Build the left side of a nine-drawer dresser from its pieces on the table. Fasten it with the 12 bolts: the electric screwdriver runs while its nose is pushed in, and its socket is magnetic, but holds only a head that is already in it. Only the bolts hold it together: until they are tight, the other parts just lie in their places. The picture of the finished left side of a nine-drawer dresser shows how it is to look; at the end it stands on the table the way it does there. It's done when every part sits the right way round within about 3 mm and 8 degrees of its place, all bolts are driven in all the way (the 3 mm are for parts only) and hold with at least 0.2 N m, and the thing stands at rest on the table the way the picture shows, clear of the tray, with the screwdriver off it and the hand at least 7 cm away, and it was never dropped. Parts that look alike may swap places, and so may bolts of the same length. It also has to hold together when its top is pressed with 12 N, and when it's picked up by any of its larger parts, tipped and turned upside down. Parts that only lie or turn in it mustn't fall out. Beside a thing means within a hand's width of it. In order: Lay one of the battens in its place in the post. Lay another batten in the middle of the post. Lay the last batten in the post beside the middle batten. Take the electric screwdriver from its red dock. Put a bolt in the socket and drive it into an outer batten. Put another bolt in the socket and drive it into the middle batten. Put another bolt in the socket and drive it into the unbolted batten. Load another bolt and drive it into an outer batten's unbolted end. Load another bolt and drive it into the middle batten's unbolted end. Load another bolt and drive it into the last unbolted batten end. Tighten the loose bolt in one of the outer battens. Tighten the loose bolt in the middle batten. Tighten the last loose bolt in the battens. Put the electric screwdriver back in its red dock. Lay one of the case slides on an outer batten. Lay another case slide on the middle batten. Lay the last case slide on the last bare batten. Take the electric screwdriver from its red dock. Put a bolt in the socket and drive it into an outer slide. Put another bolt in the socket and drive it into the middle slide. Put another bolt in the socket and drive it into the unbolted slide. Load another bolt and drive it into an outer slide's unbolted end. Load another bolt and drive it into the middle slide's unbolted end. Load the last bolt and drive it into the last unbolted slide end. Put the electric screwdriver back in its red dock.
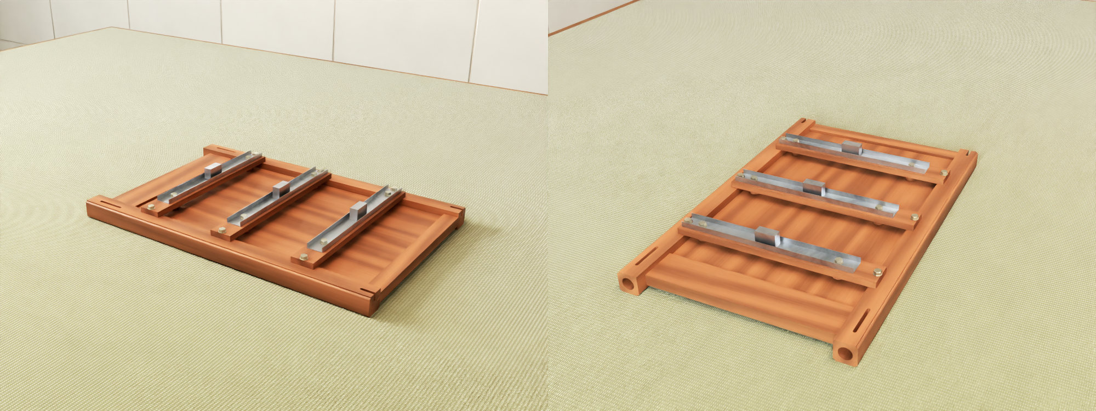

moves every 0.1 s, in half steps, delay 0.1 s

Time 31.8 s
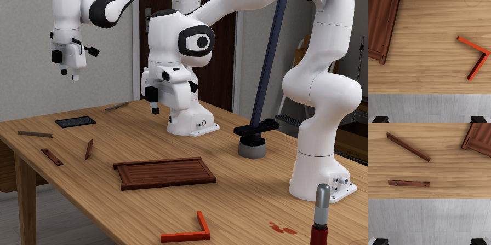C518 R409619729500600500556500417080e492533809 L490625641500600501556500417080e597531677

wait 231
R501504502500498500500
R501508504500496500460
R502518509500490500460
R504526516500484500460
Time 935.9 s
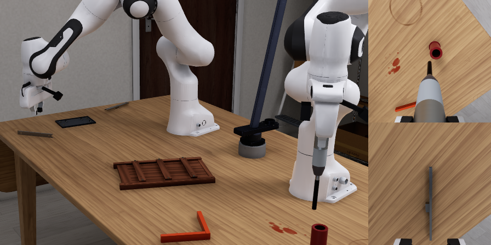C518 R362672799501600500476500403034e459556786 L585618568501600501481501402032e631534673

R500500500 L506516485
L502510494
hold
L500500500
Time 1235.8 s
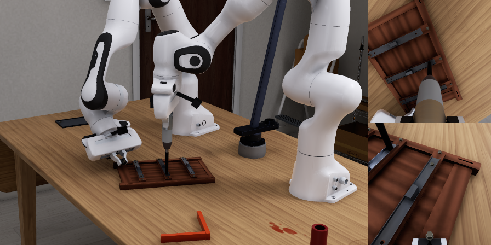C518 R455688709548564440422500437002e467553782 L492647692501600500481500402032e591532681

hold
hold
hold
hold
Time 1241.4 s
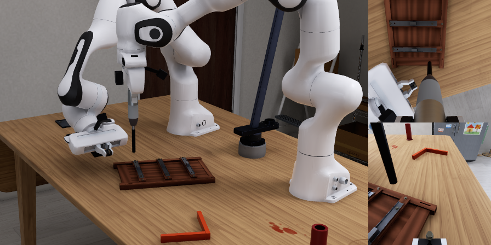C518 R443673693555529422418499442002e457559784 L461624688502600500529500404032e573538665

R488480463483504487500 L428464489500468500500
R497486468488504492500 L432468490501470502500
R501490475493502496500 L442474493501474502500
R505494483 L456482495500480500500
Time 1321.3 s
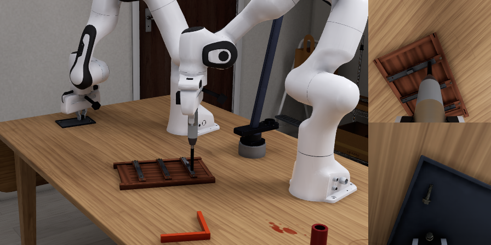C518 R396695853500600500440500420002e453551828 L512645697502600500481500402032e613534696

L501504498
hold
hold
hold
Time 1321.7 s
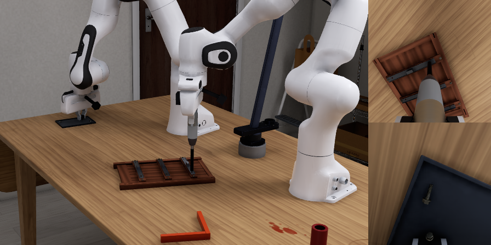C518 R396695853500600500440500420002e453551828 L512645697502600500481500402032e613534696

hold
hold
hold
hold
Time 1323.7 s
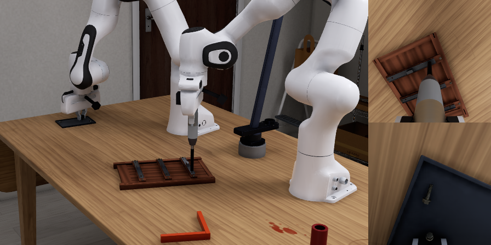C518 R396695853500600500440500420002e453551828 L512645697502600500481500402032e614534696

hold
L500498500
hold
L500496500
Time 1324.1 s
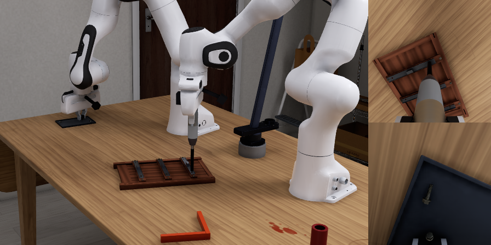C518 R396695853500600500440500420002e453551828 L512645697502600500481500402032e614534696

hold
L498496501
L496498501
hold
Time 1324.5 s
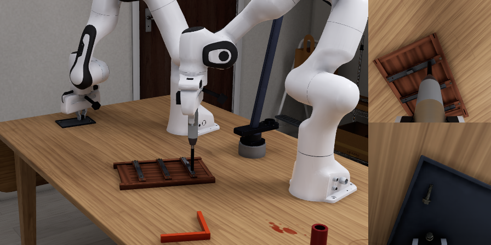C518 R396695853500600500440500420002e453551828 L512645697502600500481500402032e613534696

hold
hold
L502500501
L502502501
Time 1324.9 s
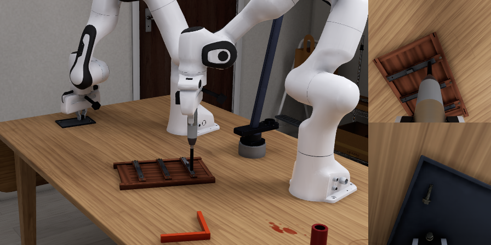C518 R396695853500600500440500420002e453551828 L512645697502600500481500402032e613534696

L500502500
hold
hold
hold
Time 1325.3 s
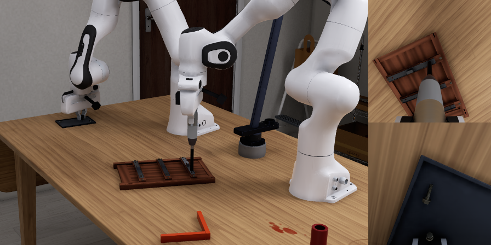C518 R396695853500600500440500420002e453551828 L512645697502600500481500402032e613534696

hold
hold
hold
hold
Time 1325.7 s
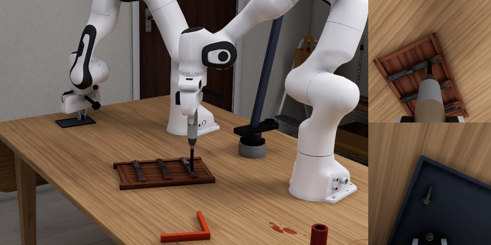C518 R396695853500600500440500420002e453551828 L512645697502600500481500402032e613534696

hold
hold
hold
hold
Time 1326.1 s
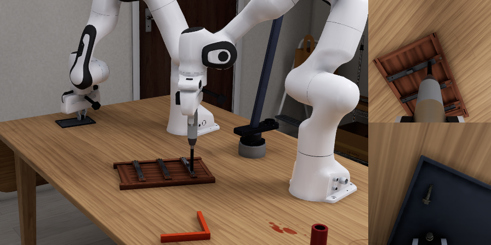C518 R396695853500600500440500420002e453551828 L512645697502600500481500402032e613534696

hold
L500498500
L500496500
L500496500
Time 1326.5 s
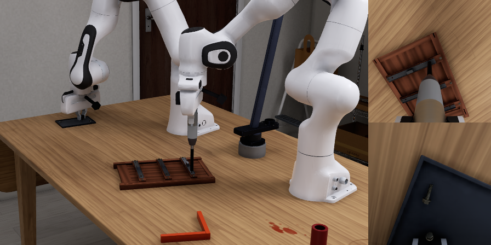C518 R396695853500600500440500420002e453551828 L512645697502600500481500402032e613534696

hold
L501498498
hold
hold
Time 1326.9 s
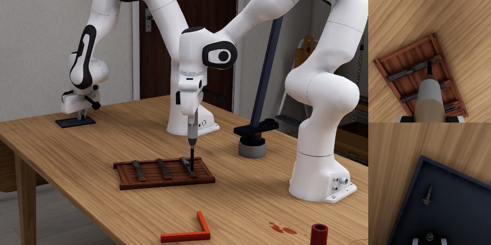C518 R396695853500600500440500420002e453551828 L512645697502600500481500402032e614534696

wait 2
L500500500
hold
L500502500
L500500500
hold
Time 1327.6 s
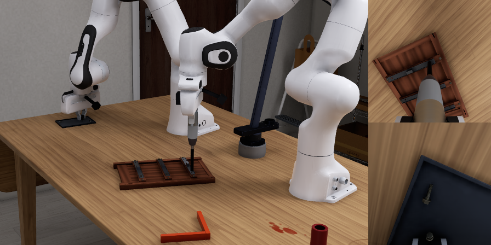C518 R396695853500600500440500420002e453551828 L512645697502600500481500402032e613534696

hold
hold
hold
hold
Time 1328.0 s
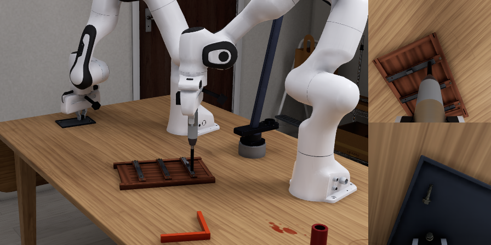C518 R396695853500600500440500420002e453551828 L512645697502600500481500402032e613534696

hold
hold
hold
hold
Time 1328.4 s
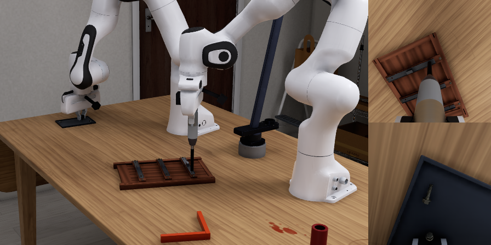C518 R396695853500600500440500420002e453551828 L512645697502600500481500402032e613534696

hold
L500498500
L500496500
L500494500
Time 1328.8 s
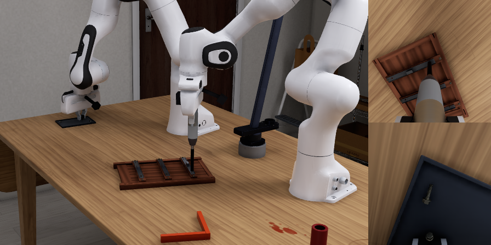C518 R396695853500600500440500420002e453551828 L512645697502600500481500402032e614534696

hold
hold
L498498501
hold
hold
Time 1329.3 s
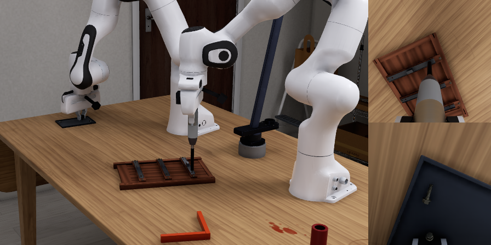C518 R396695853500600500440500420002e453551828 L512645697502600500481500402032e614534696

hold
L500500500
L500502500
L500502500
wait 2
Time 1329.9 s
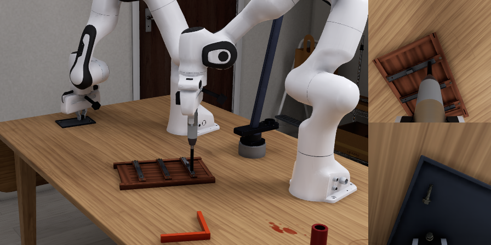C518 R396695853500600500440500420002e453551828 L512645697502600500481500402032e613534696

hold
hold
hold
hold
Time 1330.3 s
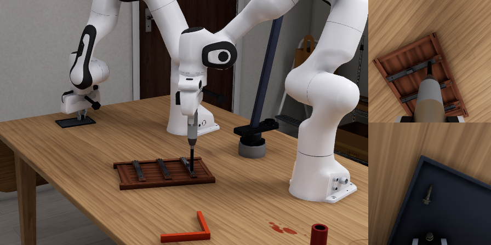C518 R396695853500600500440500420002e453551828 L512645697502600500481500402032e613534696

hold
hold
hold
hold
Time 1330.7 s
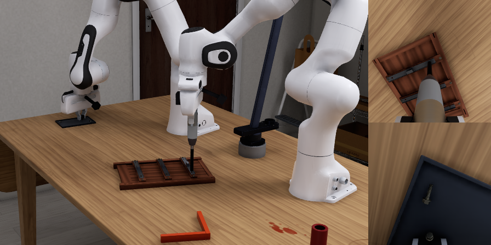C518 R396695853500600500440500420002e453551828 L512645697502600500481500402032e613534696

hold
L500500500
hold
L500500500
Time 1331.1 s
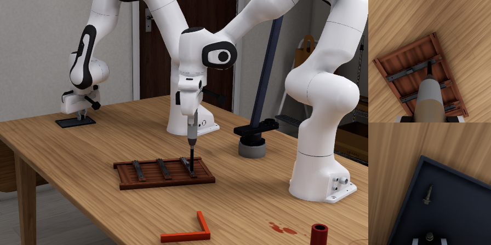C518 R396695853500600500440500420002e453551828 L512645697502600499481500402032e613534696

hold
hold
hold
hold
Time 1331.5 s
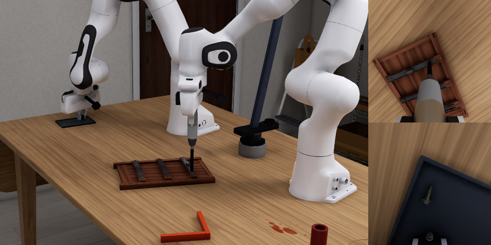C518 R396695853500600500440500420002e453551828 L512645697502600499481500402032e613534696

hold
hold
hold
hold
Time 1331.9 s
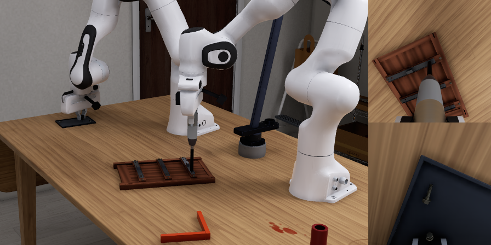C518 R396695853500600500440500420002e453551828 L512645697502600499481500402032e613534696

hold
hold
L500502500
hold
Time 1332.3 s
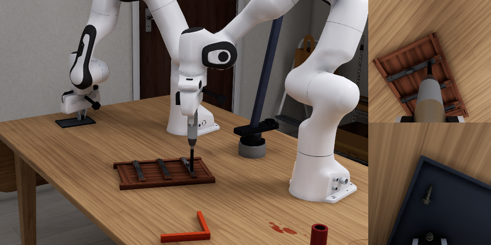C518 R396695853500600500440500420002e453551828 L512645697502600499481500402032e613534696

L502506501
L502508501
L504508501
L504508501502500501500
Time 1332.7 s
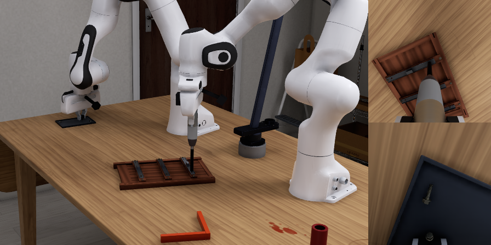C518 R396695853500600500440500420002e453551828 L512646697502600499481500402032e613534696

hold
hold
hold
L504508499
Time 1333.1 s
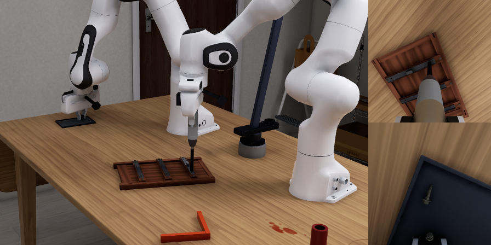C518 R396695853500600500440500420002e453551828 L512646697501600499481499402032e613534696

hold
hold
L502506501
hold
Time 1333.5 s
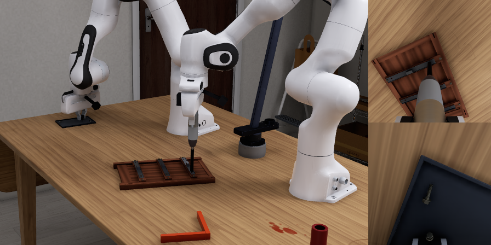C518 R396695853500600500440500420002e453551828 L512646697501600499481500402032e613534696

hold
hold
hold
hold
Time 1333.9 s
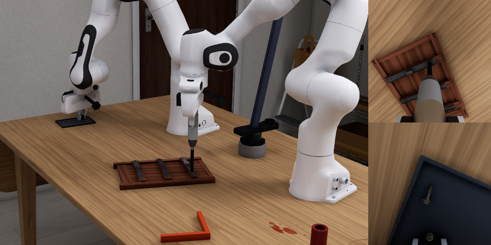C518 R396695853500600500440500420002e453551828 L512646697501600499481500402032e613534696

L502506501
hold
hold
hold
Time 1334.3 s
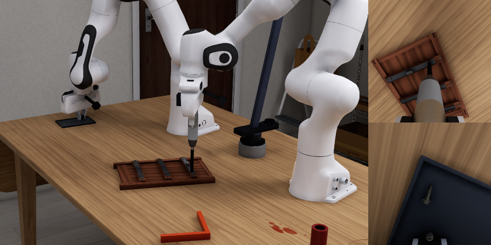C518 R396695853500600500440500420002e453551828 L512646697501600499481500402032e613534696

R500498500
R501492498 L502506501
R502484492 L502508501
R507476483499500498500
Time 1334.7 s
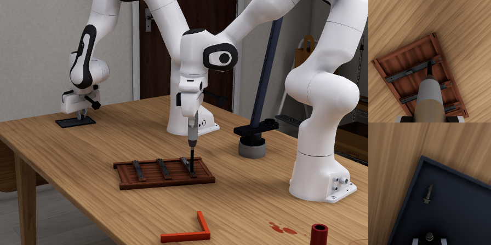C518 R396694853500600500440500420002e454549827 L512647697501600499481499402032e613534696

R515468469497502497500
R524464455497502497500
R535464438495502494500 L504508499
R542466423493504494500
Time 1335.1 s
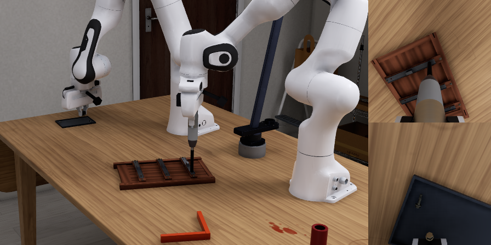C518 R400687845502600498439499421002e463543824 L512647697501600499481499402032e613534696

R546470418492504493500
R547474414492504491500 L502506501
R547476412492504491500
R546476407492504491500
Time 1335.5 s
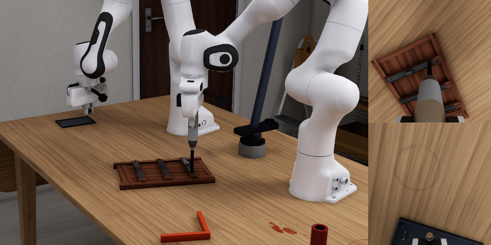C518 R410681827506600493436498423002e474537821 L512647697501600499481500402032e613534696

R544480402492504493500
R543484398492502493500
R541490397492502491500
R536494400490504491500 L502506501
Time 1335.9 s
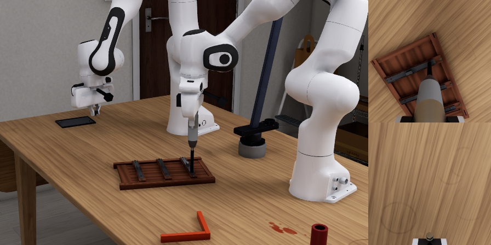C518 R419677806510599487433497425002e483534818 L512647697501600499481500402032e613534696

R538498401490504491500
R540500401492504493500
R546500401493504494500
R553500405492504491500 L504506501
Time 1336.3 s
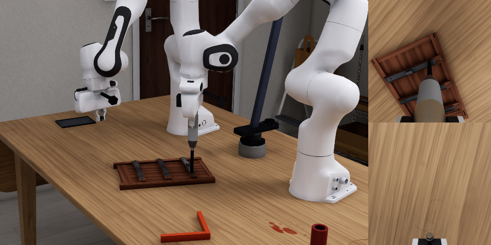C518 R428676785515597481431497428002e485534813 L512647697501600499482500402032e613534696

R559498407492502491500
R562498410492502493500 L504508501
R562498412492504493500
R561500416492504491500
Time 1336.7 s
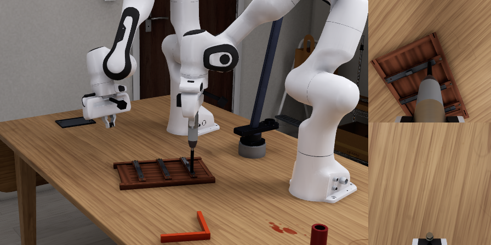C518 R441676766519595476429497430002e489534808 L512647697501600499481499402032e613534696

R561504416492502491500
R561508414492502491500
R562510412492504491500
R558510411492504491500
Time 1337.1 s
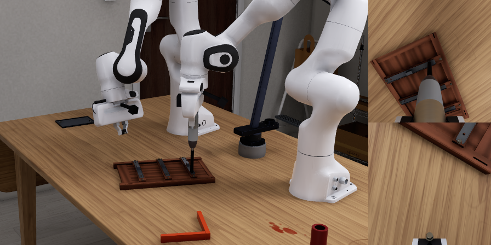C518 R454677747524592470426498432002e488535801 L512647697501600499481499402032e613534696

R556510410492504491500
R554510410492504491500
R552512409492504493500
R550516410493504494500
